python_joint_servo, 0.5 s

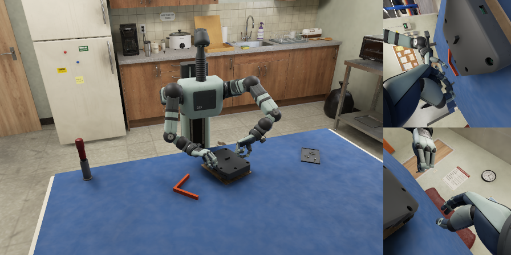R joints 120 3 -13 100 -64 45 -50, 621 -117 862, 60 35 -72, 62 36 70, 18, tips 13 24 105, 20 55 105, 5 54 106, -8 34 56. L joints 118 -5 -15 66 -69 -5 -95, 630 28 885, 67 -35 -65, 46 89 0, 0, tips 15 -33 90, 16 -45 91, 5 -37 57, -8 -35 51. Torso joints 604. Base. Camera 1668 -481 1615, -87 22 -44, 26 96 -3
right.servo_j([2.088, 0.048, -0.220, 1.738, -1.120, 0.781, -0.875])
right.gripper.move(0.018)
right.move_thumb(0.013, 0.024, 0.105)
right.move_index(0.020, 0.055, 0.105)
right.move_middle(0.005, 0.054, 0.106)
right.move_ring(-0.008, 0.034, 0.056)
left.servo_j([2.062, -0.091, -0.258, 1.153, -1.213, -0.090, -1.652])
left.gripper.move(0.000)
left.move_thumb(0.015, -0.033, 0.090)
left.move_index(0.016, -0.045, 0.091)
left.move_middle(0.005, -0.037, 0.057)
left.move_ring(-0.008, -0.035, 0.051)
torso.move(0.604)
base.move(0.000, 0.000, 0.000)

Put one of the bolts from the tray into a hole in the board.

right.servo_j([2.090, 0.047, -0.220, 1.740, -1.121, 0.781, -0.876])
right.move_thumb(0.013, 0.023, 0.105)
right.move_index(0.021, 0.055, 0.105)
right.move_middle(0.005, 0.055, 0.106)
right.move_ring(-0.009, 0.034, 0.056)
left.servo_j([1.962, -0.135, -0.207, 1.045, -1.163, -0.062, -1.656])
left.move_thumb(0.015, -0.034, 0.090)
left.move_index(0.016, -0.044, 0.090)
left.move_middle(0.005, -0.037, 0.058)
left.move_ring(-0.008, -0.035, 0.052)
